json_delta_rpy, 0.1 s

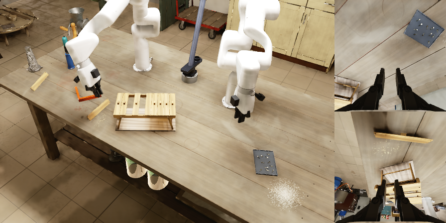R 579 -210 172, -3 38 -93, -98 -19 -4, 18. L 369 480 200, 0 0 -100, 57 82 0, 24. Camera 1419 793 1126, -63 -42 -65, -56 83 0

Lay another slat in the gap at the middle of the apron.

{"right": {"position": {"x": 3.0, "y": -7.2, "z": -7.1}, "rotation": {"roll": 0.6, "pitch": 3.7, "yaw": -7.3}, "grip": 0.24}, "left": {"position": {"x": 0.1, "y": -0.1, "z": 0.0}}}
